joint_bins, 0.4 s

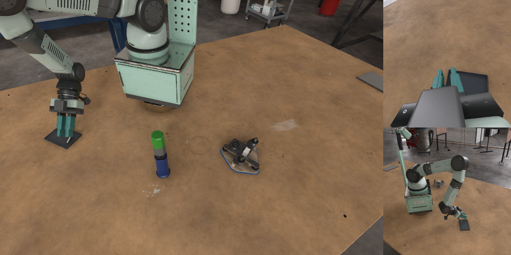R joints 28 66 -24 134 -53 -77 0, 342 -229 55, 74 15 -65, 20 -98 0, 19. Camera 656 318 605, -65 -16 -75, -27 96 3

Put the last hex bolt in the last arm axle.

138 137 123 127 124 118 122 53
